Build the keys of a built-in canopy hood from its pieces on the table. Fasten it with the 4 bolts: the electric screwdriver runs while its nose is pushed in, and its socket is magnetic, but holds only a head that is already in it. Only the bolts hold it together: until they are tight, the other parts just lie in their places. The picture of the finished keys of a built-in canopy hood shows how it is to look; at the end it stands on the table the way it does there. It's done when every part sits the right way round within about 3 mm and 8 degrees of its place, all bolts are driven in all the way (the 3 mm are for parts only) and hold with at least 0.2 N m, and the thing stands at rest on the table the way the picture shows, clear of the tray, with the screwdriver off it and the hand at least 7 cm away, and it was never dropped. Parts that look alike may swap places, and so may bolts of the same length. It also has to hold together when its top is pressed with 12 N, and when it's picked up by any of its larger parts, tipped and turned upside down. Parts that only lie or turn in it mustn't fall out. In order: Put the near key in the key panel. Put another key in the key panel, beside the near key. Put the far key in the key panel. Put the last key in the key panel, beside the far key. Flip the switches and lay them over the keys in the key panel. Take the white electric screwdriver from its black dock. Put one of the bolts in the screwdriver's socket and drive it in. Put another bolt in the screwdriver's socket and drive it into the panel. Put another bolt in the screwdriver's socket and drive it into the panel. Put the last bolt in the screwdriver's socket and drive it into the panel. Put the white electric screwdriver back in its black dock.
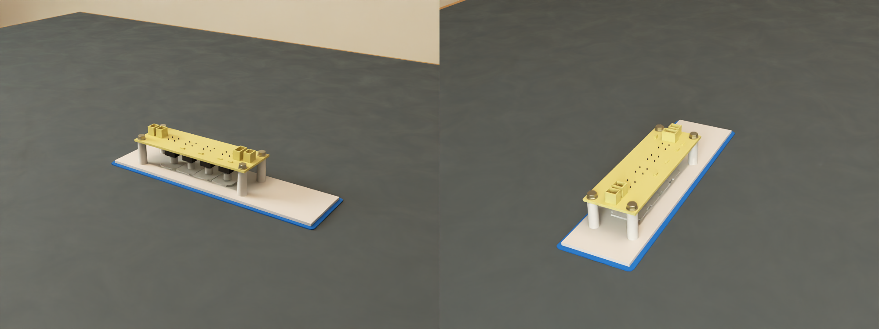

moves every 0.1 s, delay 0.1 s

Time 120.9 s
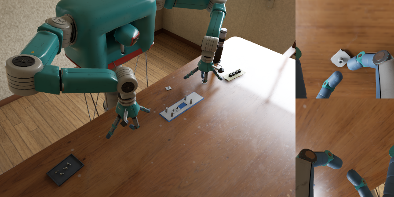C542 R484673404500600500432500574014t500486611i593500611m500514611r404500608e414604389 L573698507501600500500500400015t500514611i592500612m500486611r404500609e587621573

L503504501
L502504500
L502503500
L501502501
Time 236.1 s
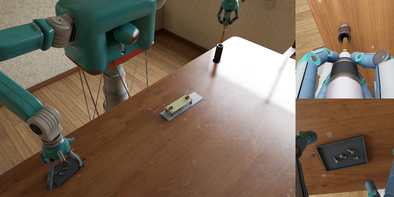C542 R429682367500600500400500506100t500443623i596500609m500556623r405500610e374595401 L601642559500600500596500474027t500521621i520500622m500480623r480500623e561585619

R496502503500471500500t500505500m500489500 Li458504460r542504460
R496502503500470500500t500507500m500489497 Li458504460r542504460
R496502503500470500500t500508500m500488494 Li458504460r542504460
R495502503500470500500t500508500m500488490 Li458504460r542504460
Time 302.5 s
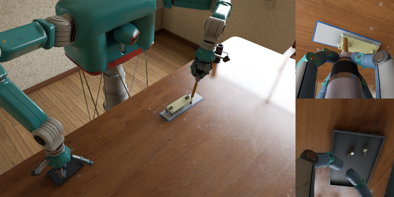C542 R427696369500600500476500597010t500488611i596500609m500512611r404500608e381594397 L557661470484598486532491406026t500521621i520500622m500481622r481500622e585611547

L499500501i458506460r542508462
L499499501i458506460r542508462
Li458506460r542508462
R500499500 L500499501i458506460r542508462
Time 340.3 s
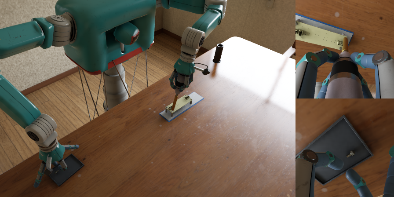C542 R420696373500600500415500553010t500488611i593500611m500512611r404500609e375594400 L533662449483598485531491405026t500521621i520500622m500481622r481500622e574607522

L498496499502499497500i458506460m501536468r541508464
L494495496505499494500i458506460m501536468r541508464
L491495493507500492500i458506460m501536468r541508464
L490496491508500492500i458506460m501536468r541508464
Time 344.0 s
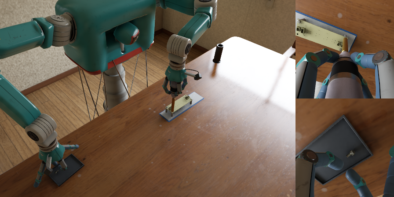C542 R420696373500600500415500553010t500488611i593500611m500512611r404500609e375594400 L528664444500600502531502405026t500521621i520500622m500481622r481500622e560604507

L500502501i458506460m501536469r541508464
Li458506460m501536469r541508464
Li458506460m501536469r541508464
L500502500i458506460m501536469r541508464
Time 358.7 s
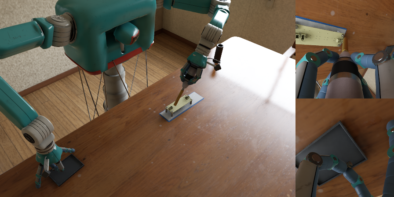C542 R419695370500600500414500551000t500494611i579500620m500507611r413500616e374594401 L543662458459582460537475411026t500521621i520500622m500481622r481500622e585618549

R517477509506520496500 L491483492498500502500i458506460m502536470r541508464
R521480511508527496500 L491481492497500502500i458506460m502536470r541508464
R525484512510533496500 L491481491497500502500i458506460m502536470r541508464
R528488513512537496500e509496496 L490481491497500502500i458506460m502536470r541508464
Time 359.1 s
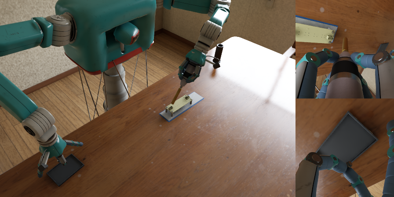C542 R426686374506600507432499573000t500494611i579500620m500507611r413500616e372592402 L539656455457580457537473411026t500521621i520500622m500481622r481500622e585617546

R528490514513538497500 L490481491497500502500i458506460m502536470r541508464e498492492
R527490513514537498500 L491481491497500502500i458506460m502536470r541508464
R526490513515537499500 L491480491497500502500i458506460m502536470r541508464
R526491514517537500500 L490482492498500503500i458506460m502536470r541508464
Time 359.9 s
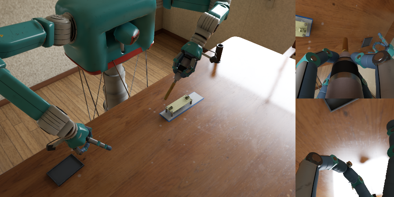C542 R451678386529590532532459586000t500494611i579500620m500507611r413500616e381591398 L532642446453574452539468414026t500521621i520500622m500481622r481500622e582612539

R527490514522533506500 L493493494i458506460m502536470r541508464
R527490514523532507500 L493495495i458506460m502536470r541508464
R527490514524531508500e516499494 L493496495i458506460m502536470r541508464
R527490513525530508500 L493496494i458506460m502536470r541508464
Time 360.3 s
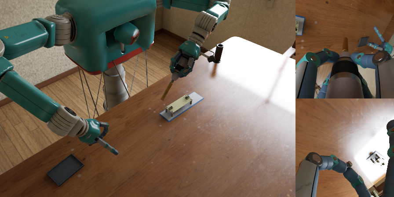C542 R463674392540581543570443543000t500494611i579500620m500507611r413500616e386591396 L529640443452573451540468414026t500521621i520500622m500481622r481500622e581611536

R527490513525529509500 L493496494i458506460m502536470r541508464
R526491514526528510500 L493496494i458506460m502536470r541508464
R527491514528526511500 L493496495i458506460m502536470r541508464
R528491514529525512500 L494496496i458506460m502536470r541508464
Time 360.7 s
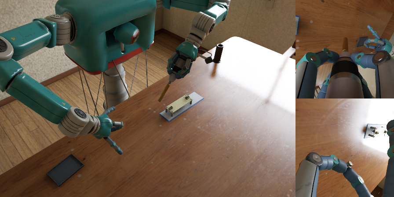C542 R475671398549570552585449488000t500494611i579500620m500507611r413500616e393591393 L526640440452573451540468414026t500521621i520500622m500481622r481500622e580611532

R530490515528524512500 L494496496i458506460m502536470r541508464
R531489517527521512500 L495496497i458506460m502536470r541508464
R534489519523517510500 L496496498i458506460m502536470r541508464
R536490519518513508500e527500497 L497497498i458506460m502536470r541508464
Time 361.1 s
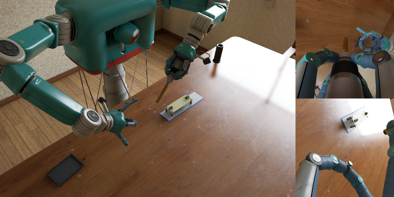C542 R488667405557557560580480443000t500495611i579500620m500507611r413500616e402593391 L524639438452573451540468414026t500521621i520500622m500481622r481500622e578610530

R534493520512508505500 L497498498i458506460m502536470r541508464
R529496518506504502500 L497497498i458506460m502536470r541508464
R521499515502502501500 L497497499i458506460m502536470r541508464
R514500512 L498497500i458506460m502536470r541508464
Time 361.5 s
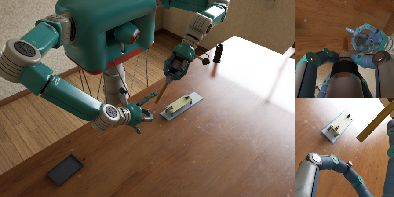C542 R503664413560550562572500431000t500495611i579500620m500507611r413500616e413594390 L523639436452573451540468414026t500521621i520500622m500481622r481500622e577610528

R507500508500500499500 L498497500i458506460m502536470r541508464
R502500504 Li458506460m502536470r541508464
Li458506460m502536470r541508464
Li458506460m502536470r541508464
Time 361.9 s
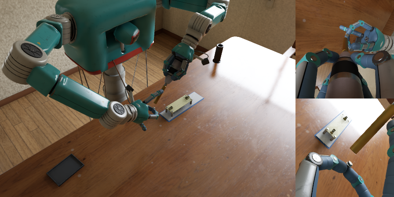C542 R507665416561550562572500430000t500495611i579500620m500507611r413500616e417595390 L522638436452573451540468414026t500521621i520500622m500481622r481500622e577610528

Li458506460m502536470r541508464
Li458506460m502536470r541508464
Li458506460m502536470r541508464
Li458506460m502536470r541508464
Li458506460m502536470r541508464
Li458506460m502536470r541508464
Li458506460m502536470r541508464
Li458506460m502536470r541508464
Li458506460m502536470r541508464
Li458506460m502536470r541508464
Li458506460m502536470r541508464
Li458506460m502536470r541508464
Li458506460m502536470r541508464
Li458506460m502536470r541508464
Li458506460m502536470r541508464
Li458506460m502536470r541508464
Li458506460m502536470r541508464
R500498502 Li458506460m502536470r541508464
R500497504 Li458506460m502536470r541508464
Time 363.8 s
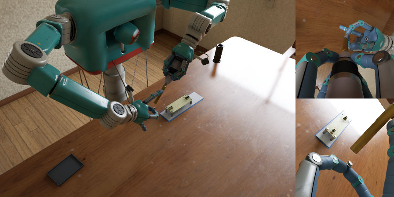C542 R507665416561550562572500430000t500495611i579500620m500507611r413500616e417595390 L522638436452573451540468414026t500521621i520500622m500481622r481500622e577610528

R499495506 Li458506460m502536470r541508464
R499494506 Li458506460m502536470r541508464
R499495506 Li458506460m502536470r541508464
R500496505 Li458506460m502536470r541508464
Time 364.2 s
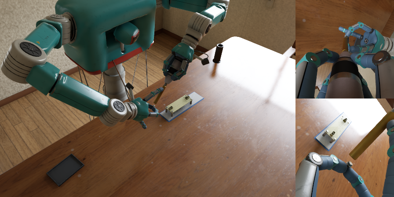C542 R507664418561550562572500430000t500495611i579500620m500507611r413500616e416594391 L522638436452573451540468414026t500521621i520500622m500481622r481500622e577610528

R500496503 L500498500i458506460m502536470r541508464
R500496502 Li458506460m502536470r541508464
R500496502 Li458506460m502536470r541508464
R500496502 Li458506460m502536470r541508464
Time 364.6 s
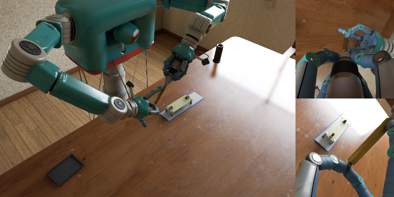C542 R507663419561550562572500430000t500495611i579500620m500507611r413500616e416593391 L522638436452573451540468414026t500521621i520500622m500481622r481500622e577610527

Li458506460m502536470r541508464
R500497502 L499498501i458506460m502536470r541508464
Li458506460m502536470r541508464
R500498502 Li458506460m502536470r541508464
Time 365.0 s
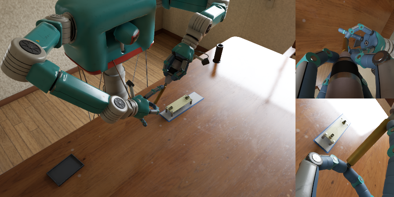C542 R507662420561550562571500430000t500494611i579500620m500507611r413500616e416593391 L522638436452573451540468414026t500521621i520500622m500481622r481500622e577610528

R501498502 Li458506460m502536470r541508464
R501498503m500495496 L499498501499501499500i458506460m502536470r541508464
L499498501496505496500i458506460m502536470r541508464
L499498500493511492500i458506460m502536470r541508464
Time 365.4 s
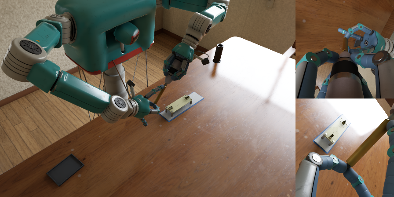C542 R507662420561550562571500430000t500494611i579500620m500507611r413500616e417593391 L522638436452573451538466414026t500521621i520500622m500481622r481500622e577610528

R500497502 L499499500491514491500i458506460m502536470r541508464
L499499500490514490500i458506460m502536470r541508464
L498499501490513490500i458506460m502536470r541508464
L498499501491514490500i458506460m502536470r541508464
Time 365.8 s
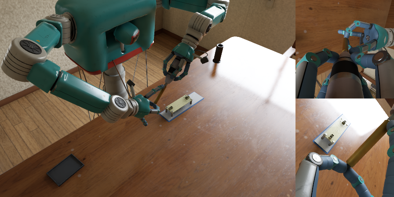C542 R508662420561550562571500430000t500495611i579500620m500507611r413500616e417592391 L522638436453573451516452414026t500521621i520500622m500481622r481500622e577610527

L498499500491514490500i458506460m502536470r541508464
R500498501 L499499500491514490500i458506460m502536470r541508464
L499499500490514490500i458506460m502536470r541508464
L499497501490514491500i458506460m502536470r541508464
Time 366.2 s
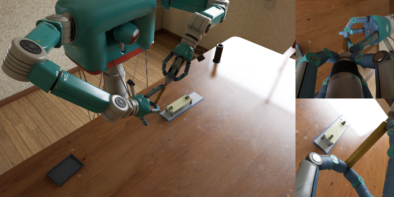C542 R508662420561549562572500430000t500495611i579500620m500507611r413500616e417592391 L522639436454574451490441420026t500521621i520500622m500481622r481500622e577611527

L499497501490513491500i458506460m502536470r541508464
L499497501491513491500i458506460m502536470r541508464
L499497500491514490500i458506460m502536470r541508464
L499497500490514490500i458506460m502536470r541508464
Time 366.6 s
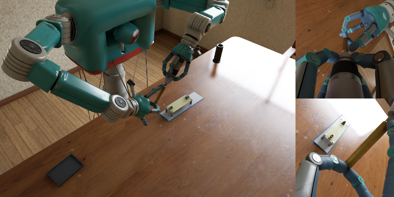C542 R508662420561550562572500430000t500495611i579500620m500507611r413500616e417592391 L522639436454574451466434433026t500521621i520500622m500481622r481500622e577612527

L499498501490514491500i458506460m502536470r541508464
L500498501490514491500i458506460m502536470r541508464
L500498501491513491500i458506460m502536470r541508464
Rm500495497 L499498501491513491500i458506460m502536470r541508464
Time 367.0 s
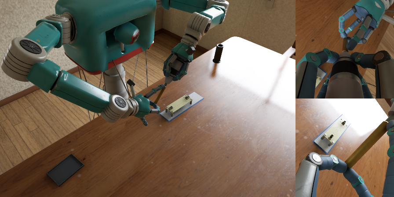C542 R508662420561550562572500430000t500494611i579500620m500507610r413500616e417592391 L522639436454574450444433452026t500521621i520500622m500481622r480500622e577613527

L499498501490514491500i458506460m502536470r541508464
R499498501 L499497501491513491500i458506460m502536470r541508464
L499497501494508494500i458506460m502536470r541508464
R499497501 Li458506460m502536470r541508464
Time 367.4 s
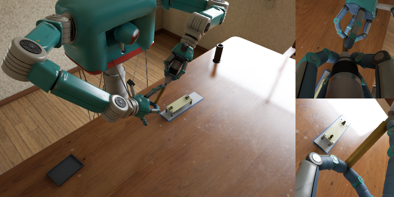C542 R508662420561550562572500430000t500495611i579500620m500507611r413500616e417592391 L522638436455574450428437472026t500521621i520500622m500481622r480500622e577613527

Li458506460m502536470r541508464
Li458506460m502536470r541508464
Li458506460m502536470r541508464
Li458506460m502536470r541508464
Li458506460m502536470r541508464
Li458506460m502536470r541508464
Li458506460m502536470r541508464
L500498501i458506460m502536470r541508464
R499498501 L500497502i458506460m502536470r541508464
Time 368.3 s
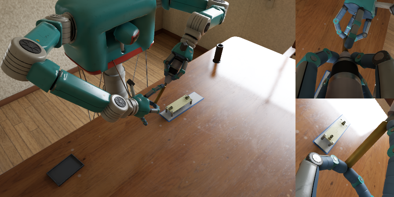C542 R507661420561550562572500430000t500495610i579500620m500507611r413500616e416592391 L522638436455574450427437474026t500521621i520500622m500481622r480500622e577613527

L501495503i458506460m502536470r541508464
Rm500494496 L502493504i458506460m502536470r541508464
R499499500 L503492504i458506460m502536470r541508464
Rt500502499m500497498 L503492504i458506460m502536470r541508464
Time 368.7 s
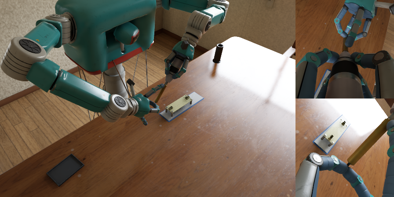C542 R507661420561550562572500430000t500496610i579500620m500505609r413500616e416592391 L523637437455574449427437474026t500521621i520500622m500481622r481500622e577613528

Rm500497498 L502493504i458506460m502536470r541508464
L501495503i458506460m502536471r541508464
L500496502i458506460m502536471r541508464
Li458506460m502536470r541508464
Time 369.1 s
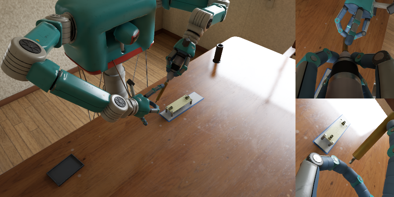C542 R507661420561550562572500430000t500496610i579500620m500505610r413500616e416592391 L524635438455573449427437474026t500521621i520500622m500481622r481500622e578612529

Li458506460m502536470r541508464
Li458506460m502536471r541508464
Li458506460m502536471r541508464
Li458506460m502536471r541508464
Li458506460m502536471r541508464
Li458506460m502536471r541508464
Li458506460m502536471r541508464
Li458506460m502536471r541508464
Li458506460m502536471r541508464
Li458506460m502536471r541508464
Li458506460m502536471r541508464
Li458506460m502536471r541508464
Li458506460m502536471r541508464
Li458506460m502536471r541508464
Li458506460m502536471r541508464
Li458506460m502536471r541508464
Li458506460m502536471r541508464
Li458506460m502536471r541508464
Li458506460m502536471r541508464
Li458506460m502536471r541508464
Li458506460m502536471r541508464
Li458506460m502536471r541508464
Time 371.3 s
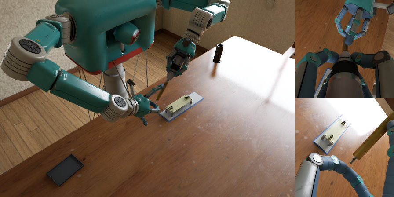C542 R507661420561550562572500430000t500496610i579500620m500505610r413500616e416592391 L524635438455573449427437474026t500521621i520500622m500481622r481500622e578612529

Li458506460m502536471r541508464
Li458506460m502536471r541508464
R497499498t500501499i504500498m500498499r498500499 L500497502i458506460m502536471r541508464
R493499495t500498500i511500493m500501500r496500497 L501496503i458506460m502536471r541508464
R488498490499500500500t500493501i514500490m500506501r491500493 L502495503i458506460m502536471r541508464
R484498486498499499500t500493501i513500491m500506501 L503495504501499501500i458506460m502536471r541508464
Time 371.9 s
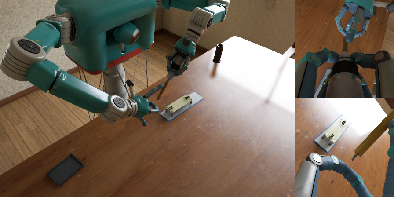C542 R506662419561550562572500430000t500494610i585500617m500506610r411500615e414592391 L525635438455573449427437474026t500521621i520500622m500481622r481500622e578611530

R483497485494495496500 L505495508504496501500i458506460m502536471r541508464
R483497485488491493500i505500496m500503501 L507497512507493502500i458506460m502536471r541508464
R486496488480486489500 L510500516511488503500i458506460m502536471r541508464
R490496491474480485500r498500498 L513503520515484504500i458506460m502536471r541508464
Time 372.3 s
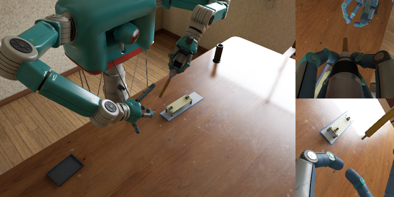C542 R500661412559552562576489436009t500488611i596500609m500511611r406500610e410591391 L527634441456575451430437466026t500521621i520500622m500481622r481500622e579610532

R493495495469475483500 L515505522517480505500i458506460m502536471r541508464
R494496497467472482500r498500498 L516507524518478505500i458506460m502536471r541508464
R495496498467470481500i502500498 L516508525519477504500i458506460m502536471r541508464
R495497499468468482500 L516508525519476504500i458506460m502536471r541508464
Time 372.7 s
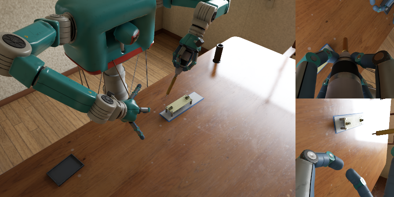C542 R496660409553563556583449478010t500488611i595500610m500512611r406500610e407589392 L533637450463583459449445434026t500521621i520500622m500481622r481500622e582606538

R495498499469467483500 L516508525517475503500i458506460m502536471r541508464
R496498500469466484500 L517508525517475502500i458506460m502536471r541508464
R496499502470464485500 L517507524516474501500i458506460m502536471r541508464
R497501503471463486500 L516508524516474500500i458506460m502536471r541508464
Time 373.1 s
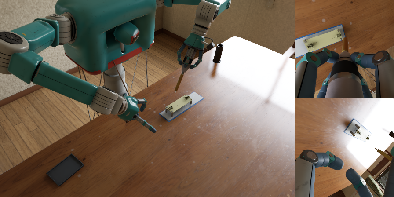C542 R494660408546574548561434544010t500488611i595500610m500512611r406500610e406587392 L541642461471591470481464409026t500521621i520500622m500481622r481500622e584603544

R498502504473462487500 L516510524515475500500i458506460m502536471r541508464
R499502504474461489500e508496501 L515511523513476499500i458506460m502536471r541508464e502492512
R499502504475460490500 L512515520510480499500i458506460m502536471r541508464
R500501505476459490500 L509517515507486499500i458506460m502536471r541508464
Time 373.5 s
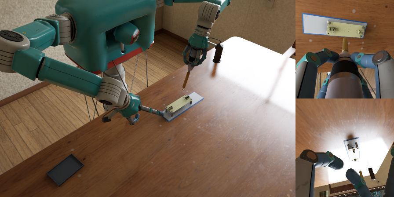C542 R493662409537584539510454588010t500488611i595500610m500512611r406500610e408586393 L548648472480596481517484403026t500521621i520500622m500481622r481500622e585600549

R500502505477458491500 L505517510505492499500i458506460m502536471r541508464
R500503504478457493500 L503514505502496499500i458506460m502536471r541508464
R500502505480456494500e514497500 L501509502i458506460m502536471r541508464
R501502505481456495500 L500504501i458506460m502536471r541508464
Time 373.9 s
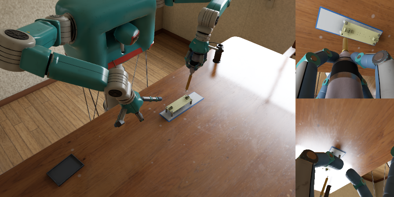C542 R493664410527592529448488585010t500488611i595500610m500512611r406500610e412586393 L551656476484598486531491405026t500521621i520500622m500481622r481500622e585601551

R501502504482455496500 L499499501500500500500i458506460m502536471r541508464
R500504504483454498500 Li458506460m502536471r541508464
R501503504485454499500 Li458506460m502536471r541508464
R501502505486454500500e517499502 Li458506460m502536471r541508464
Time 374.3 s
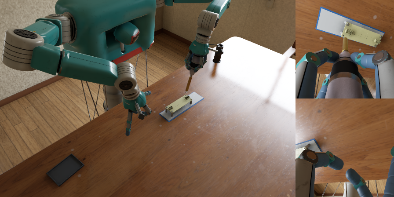C542 R494666412517597519406510533010t500488611i595500610m500512611r406500610e418586393 L551658476484598486532491406026t500521621i520500622m500481622r481500622e586602552

R501503505487453501500 Li458506460m502536471r541508464
R500504505488453503500 Li458506460m502536471r541508464
R500506504491459504500 Li458506460m502536471r541508464
R500507504493465504500e516501503 Li458506460m502536471r541508464
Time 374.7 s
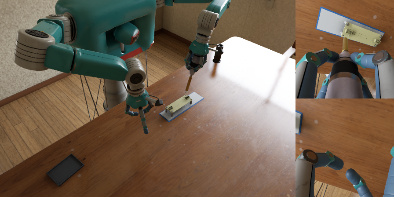C542 R494668414505600506410507456010t500488611i595500610m500512611r406500610e427587394 L551657476484598486532491405026t500521621i520500622m500481622r481500622e586602552

R500507503495475502500 Li458506460m502536471r541508464
R499507503497484502500 Li458506460m502536471r541508464
R499506502499492501500 Li458506460m502536471r541508464
R499503501 Li458506460m502536471r541508464
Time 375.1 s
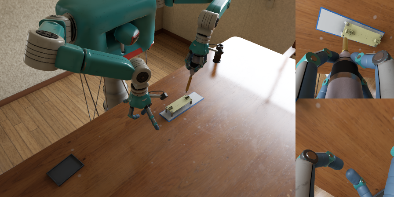C542 R494672414500600501428501430010t500488611i595500610m500512611r406500610e431587394 L551657476484598486532491405026t500521621i520500622m500481622r481500622e586602552

R499500501 Li458506460m502536471r541508464
R499499501 Li458506460m502536471r541508464
Li458506460m502536471r541508464
Li458506460m502536471r541508464
Li458506460m502536471r541508464
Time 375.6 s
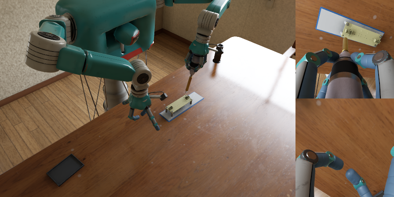C542 R494673415500600501430501429010t500488611i595500610m500512611r406500610e431588394 L551657476484598486532491405026t500521621i520500622m500481622r481500622e586602552

Li458506460m502536471r541508464
Li458506460m502536471r541508464
Li458506460m502536471r541508464
Li458506460m502536471r541508464
Li458506460m502536471r541508464
Li458506460m502536471r541508464
Li458506460m502536471r541508464
Li458506460m502536471r541508464
L499499501i458506460m502536471r541508464
L499501501i458506460m502536471r541508464
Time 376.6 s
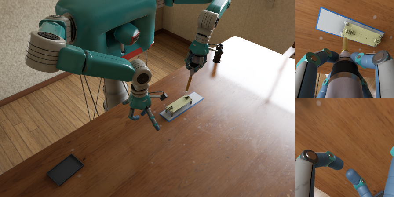C542 R494673415500600501430501429010t500488611i595500610m500512611r406500610e431588394 L551657476484598486532491405026t500521621i520500622m500481622r481500622e586602552

L499503501i458506460m502536471r541508464
L499505501i458506460m502536471r541508464
L499504501i458506460m502536471r541508464
L499503501i458506460m502536471r541508464
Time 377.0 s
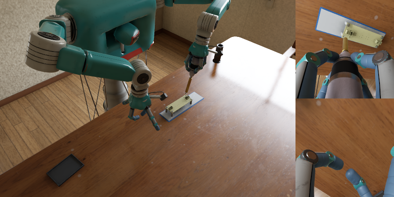C542 R494673415500600501430501429010t500488611i595500610m500512611r406500610e431588394 L551660476484598486532491405026t500521621i520500622m500481622r481500622e586603552

L499502501i458506460m502536471r541508464
L499502501i458506460m502536471r541508464
L499501501i458506460m502536471r541508464
L500501501i458506460m502536471r541508464
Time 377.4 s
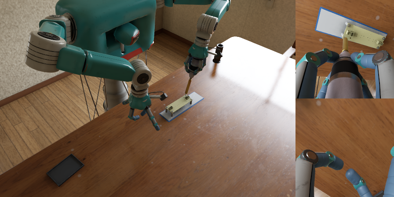C542 R494673415500600501430501429010t500488611i595500610m500512611r406500610e431588394 L551662477484598486532491405026t500521621i520500622m500481622r481500622e586605551

Li458506460m502535471r541508464
L499499500i458506460m502535471r541508464
L499499501i458506460m502535471r541508464
L500499502i458506460m502536471r541508464
Li458506460m502535471r541508464
